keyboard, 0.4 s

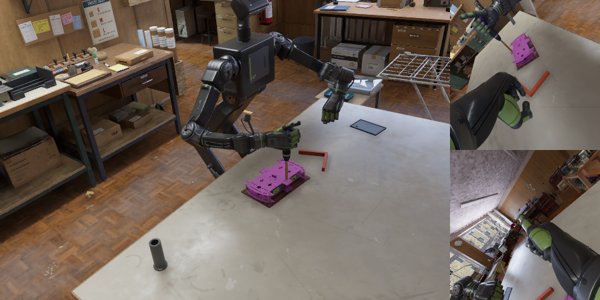R 214 729 1322, 82 -4 58, 57 -7 -82, 0, tips 66 95 80, 22 42 74, 5 40 73, -12 38 72, -28 41 73. L 397 867 1599, 0 100 0, 64 0 76, 4, tips 18 -33 106, 18 -61 107, 7 -43 74, -10 -40 66, -21 -39 60. Base. Camera 1759, -5 52 85, 100 9 0

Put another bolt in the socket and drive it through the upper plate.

R> f1 w2
